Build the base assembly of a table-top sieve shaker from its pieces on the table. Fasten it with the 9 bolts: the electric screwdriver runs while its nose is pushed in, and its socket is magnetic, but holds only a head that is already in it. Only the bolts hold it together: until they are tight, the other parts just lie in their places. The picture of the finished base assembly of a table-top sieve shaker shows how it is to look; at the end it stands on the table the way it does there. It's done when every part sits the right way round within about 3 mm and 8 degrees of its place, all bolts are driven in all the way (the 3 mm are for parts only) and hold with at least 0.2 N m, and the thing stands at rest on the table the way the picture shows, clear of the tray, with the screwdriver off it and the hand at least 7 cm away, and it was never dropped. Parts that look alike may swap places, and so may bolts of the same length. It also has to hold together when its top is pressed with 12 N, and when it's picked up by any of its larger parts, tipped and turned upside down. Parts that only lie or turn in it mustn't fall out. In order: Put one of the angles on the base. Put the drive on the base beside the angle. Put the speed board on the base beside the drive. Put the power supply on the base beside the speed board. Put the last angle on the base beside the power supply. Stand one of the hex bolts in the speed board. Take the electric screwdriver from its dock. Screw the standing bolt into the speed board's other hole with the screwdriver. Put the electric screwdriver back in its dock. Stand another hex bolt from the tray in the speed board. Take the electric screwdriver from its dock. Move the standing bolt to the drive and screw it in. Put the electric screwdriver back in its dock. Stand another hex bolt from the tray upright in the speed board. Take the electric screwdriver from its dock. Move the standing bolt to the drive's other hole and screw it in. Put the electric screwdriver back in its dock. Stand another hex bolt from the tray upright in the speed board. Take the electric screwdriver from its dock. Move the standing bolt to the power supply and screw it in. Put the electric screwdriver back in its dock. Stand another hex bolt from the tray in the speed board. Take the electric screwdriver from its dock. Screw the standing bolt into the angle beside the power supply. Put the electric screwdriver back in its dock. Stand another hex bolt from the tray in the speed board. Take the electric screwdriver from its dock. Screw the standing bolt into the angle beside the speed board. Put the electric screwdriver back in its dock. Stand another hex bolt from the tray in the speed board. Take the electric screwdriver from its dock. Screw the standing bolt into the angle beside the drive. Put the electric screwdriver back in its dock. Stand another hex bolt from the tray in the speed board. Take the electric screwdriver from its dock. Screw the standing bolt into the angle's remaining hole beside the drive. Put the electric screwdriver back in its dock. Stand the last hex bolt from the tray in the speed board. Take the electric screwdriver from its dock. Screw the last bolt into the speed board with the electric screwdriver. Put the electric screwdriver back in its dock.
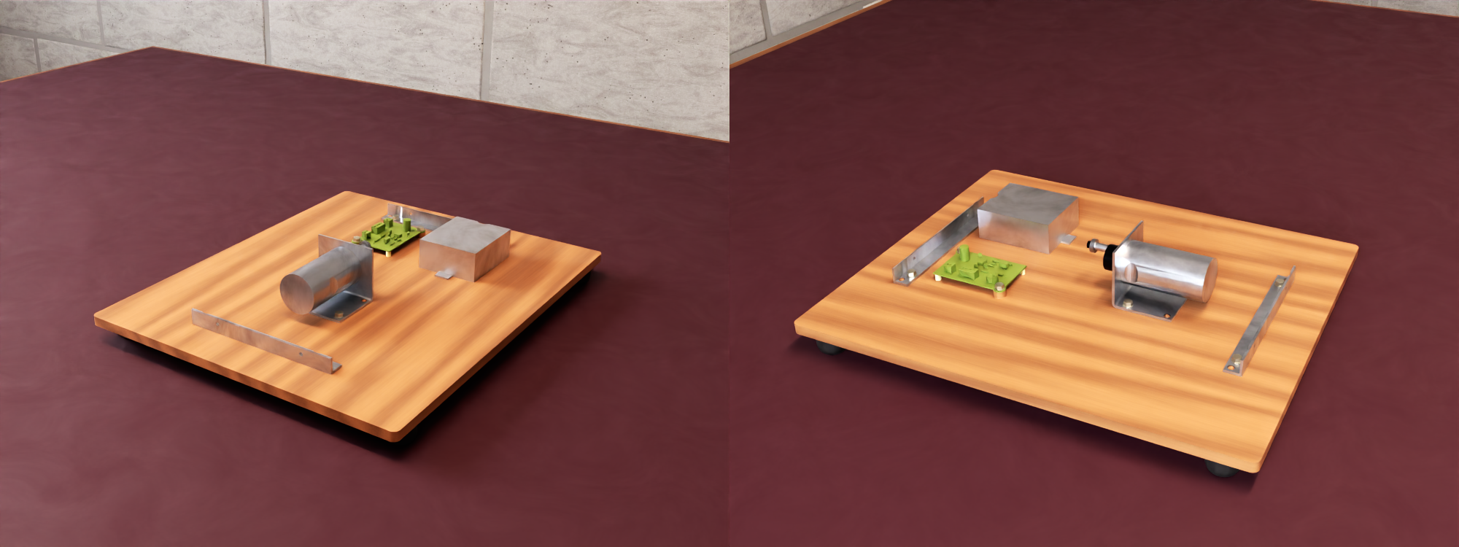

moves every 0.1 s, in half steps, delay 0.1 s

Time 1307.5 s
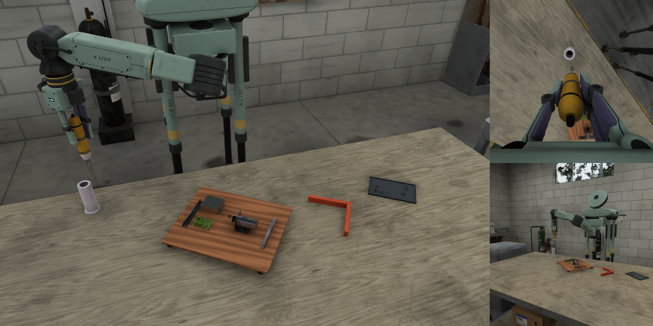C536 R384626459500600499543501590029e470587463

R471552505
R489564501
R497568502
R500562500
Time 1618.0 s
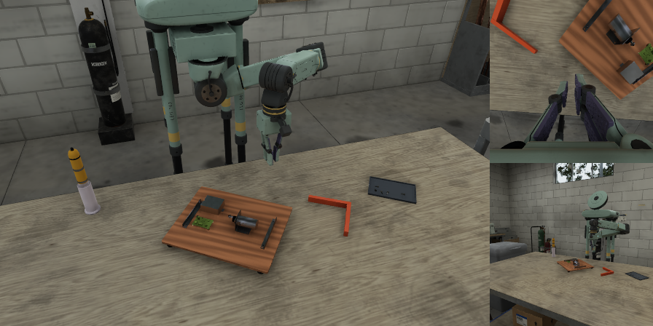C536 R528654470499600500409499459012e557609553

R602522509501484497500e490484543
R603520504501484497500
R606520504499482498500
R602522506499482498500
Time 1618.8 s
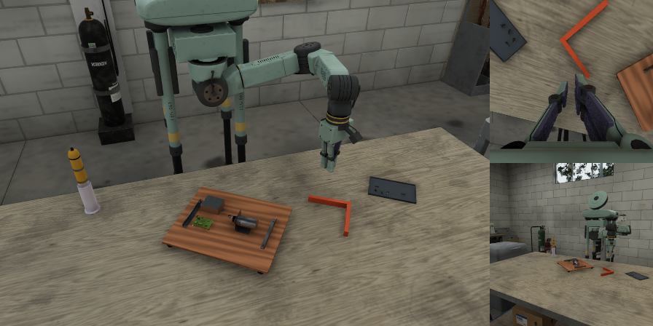C536 R569663473499600500421499439012e556612562

R603516504499484498500
R603516504499484498500
R605518503501482497500
R605520503501482497500
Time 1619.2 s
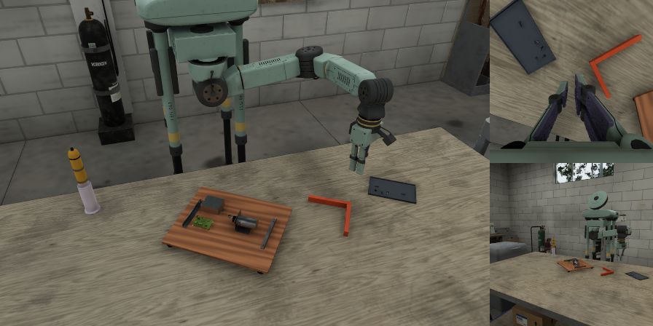C536 R592666474499600500429499429012e557615557

R600520503499484498500
R596520503499484498500
R589532503501486497500
R576546501501488497500
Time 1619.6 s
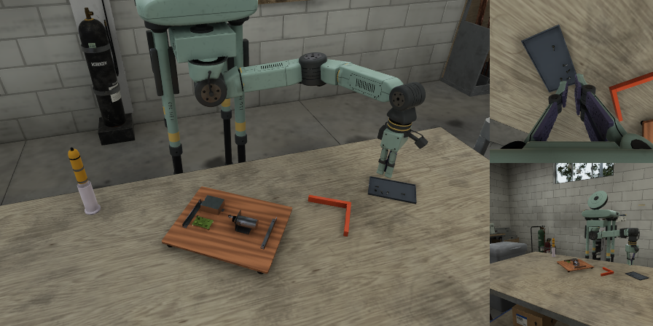C536 R614672475499600500438499421012e559618546

R559554499499492498500
R545556498499496498500
R528548496501498497500
R511536496
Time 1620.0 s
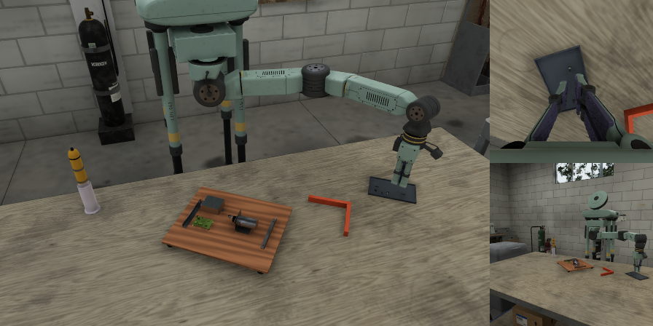C536 R624683476499600500442500419012e559624538

R502520496
R499510498499500498500
hold
hold
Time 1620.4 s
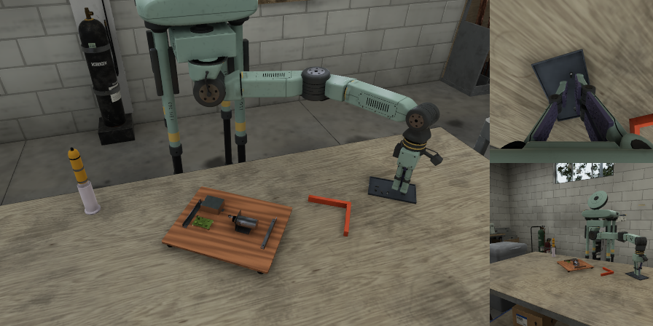C536 R624686475500600500442500419012e559626538

hold
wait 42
R503504498500502500500
R509508495500506500500
R509512495500508500500
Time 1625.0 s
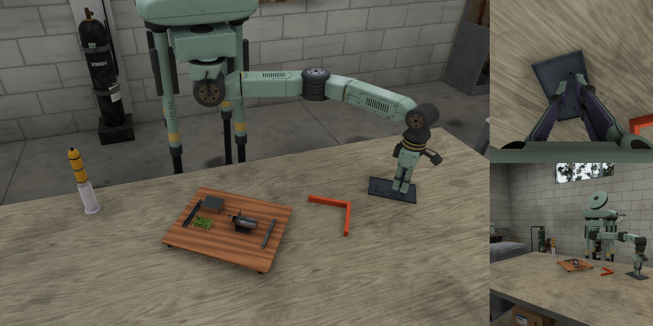C536 R625686475500600500441500419012e559626537

R509512495500508500500
R505510497500506500500
R502508499
R498508501
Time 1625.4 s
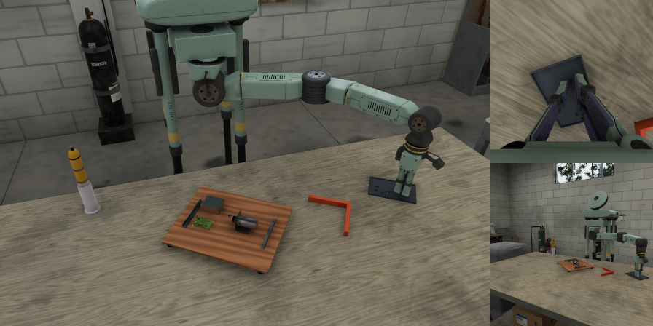C536 R626689474500600500437500422012e559627534

R498508501
R500508500
hold
R500502500
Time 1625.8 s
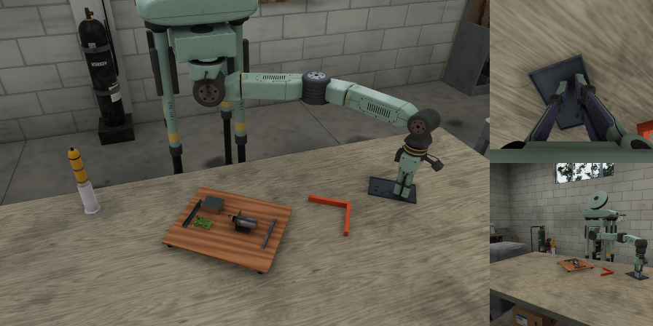C536 R626690474500600500437500422012e559628535

R501502502500500500495
hold
hold
hold
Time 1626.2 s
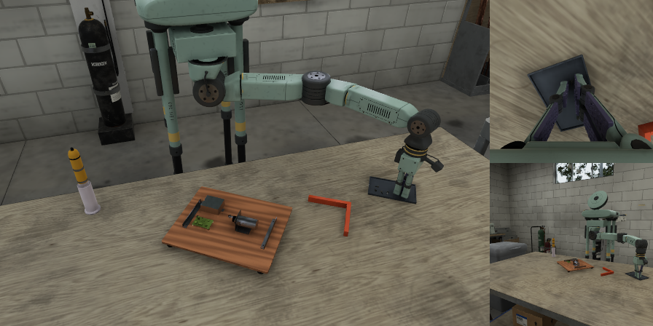C536 R626691474500600500437500422007e559628535

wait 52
R500498500
R500496500
R499488498500502500500
R495476496500506500500
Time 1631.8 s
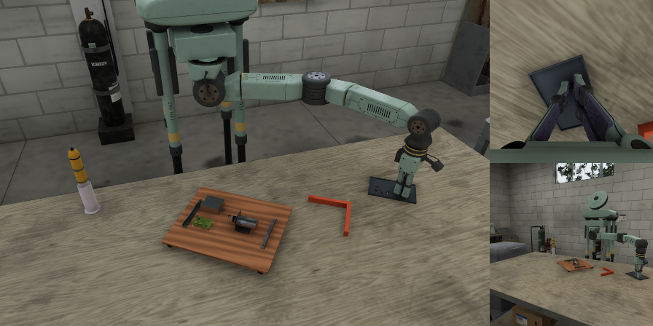C536 R626690474500600500437500422006e559627535

R488464491500516500500
R477458488500528500500
R462460478500538500500
R448468465500548500500
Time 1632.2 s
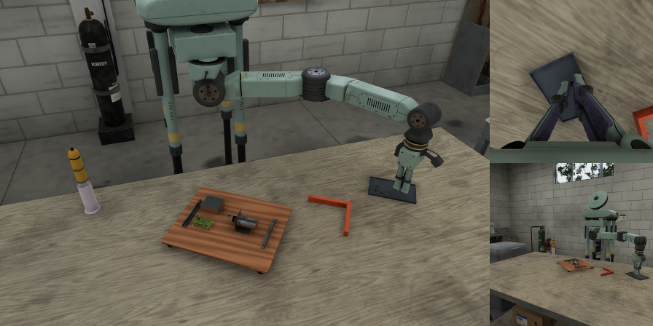C536 R623682472500600500426500433006e559623537

R434478452500554500500
R426490447501556502500
R424498442501556502500
R420498440501558502500
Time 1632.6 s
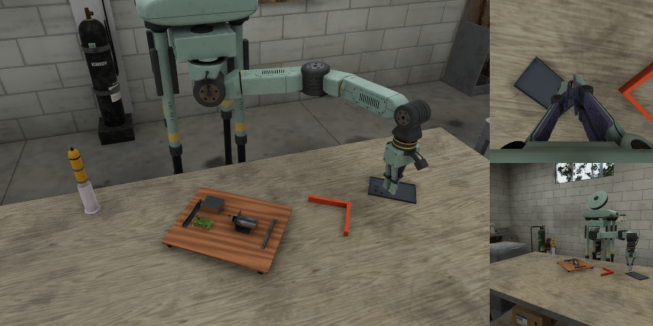C536 R608678462500600500405500468006e559621538

R418500441498558501500
R418502445498556501500
R416504444501556502500
R412500442501558502500
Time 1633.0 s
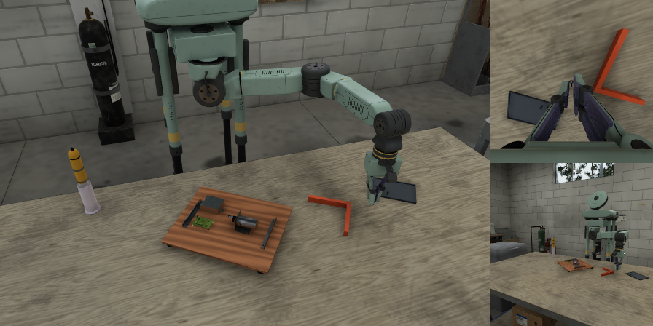C536 R590678450500600500401500511006e559621534

R411500440501558502500
R411500436498558501500
R413502436498556501500e493510451
R415502440500556500500
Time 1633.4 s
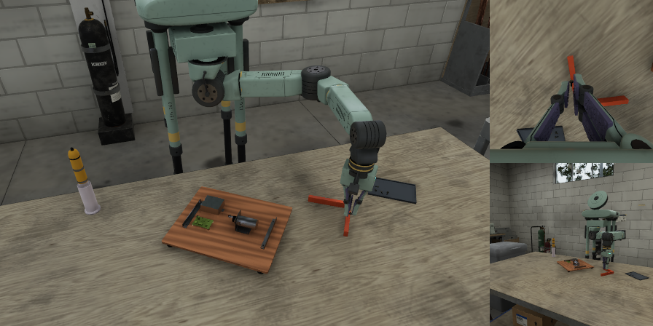C536 R568679435500600500418500557006e557622525

R417500446501556502500
R415498447501556502500
R415498447498558501500
R414500445498558501500
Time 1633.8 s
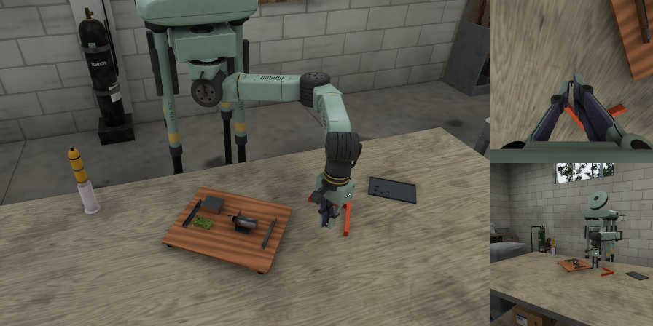C536 R551679425500600501445499583006e554622514

R418502445500556500500
R418502441500556500500
R417500439500556500500
R414494438498556501500
